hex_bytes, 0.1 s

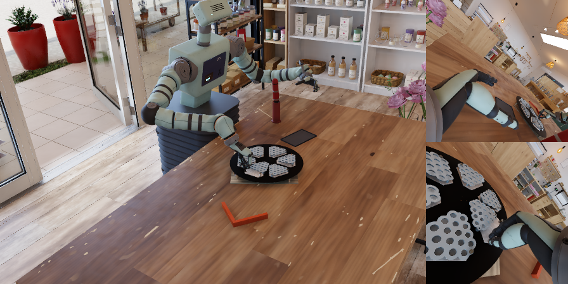R 68 958 1520, 0 100 0, 80 0 -59, 0, tips 12 35 104, 18 43 106, 5 37 63. L 416 852 2084, -60 3 -80, -80 -10 59, 81, tips 13 10 103, 18 -88 105, 4 -90 106. Base. Camera 1007, -3 48 88, 100 7 0

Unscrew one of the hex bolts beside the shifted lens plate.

800800800800800800FFF7FE7EF8017FD80D800800800800800800800800800800000800800800800800800800800800800800800
